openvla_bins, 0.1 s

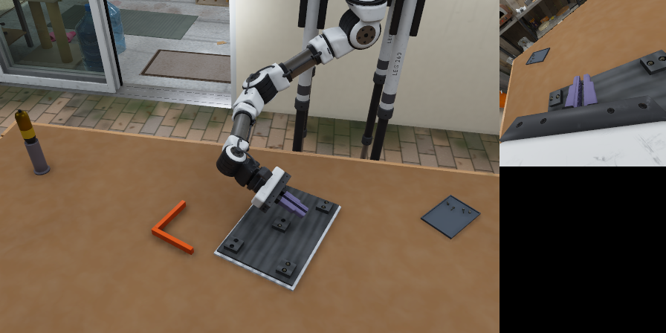R 134 115 1153, 81 58 -4, -52 69 -50, 6. Base. Camera 1671, 1 -77 -64

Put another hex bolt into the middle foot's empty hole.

118 128 135 111 123 124 0 128 128 128
